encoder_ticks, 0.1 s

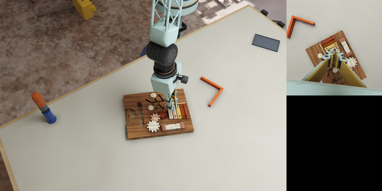R joints 44 59 100 32 22 -103, 655 -510 100, 17 11 -98, 49 -87 -2, 6. Torso joints 295. Base. Camera 1098 -936 1103, -47 29 -83, 54 84 -1
2547,2725,3180,2409,2301,876,6,295,0,0,2048

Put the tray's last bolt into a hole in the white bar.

2553,2746,3158,2401,2288,873,0,295,0,0,2048
